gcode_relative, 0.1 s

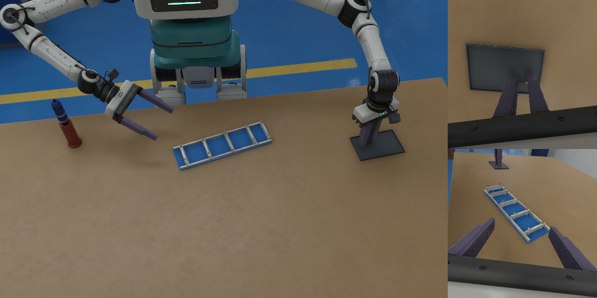R 391 -93 853, 33 84 -42, 93 -36 0, 109. L 439 556 781, 0 0 -100, 41 -91 0, 18. Base. Camera 1350 150 1920, -62 -3 -78, 1 100 -5

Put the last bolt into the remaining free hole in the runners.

T2 G91 G1 X-0.1 Y0.2 Z-1.1 A0.0 B0.0 C0.0 S14.0
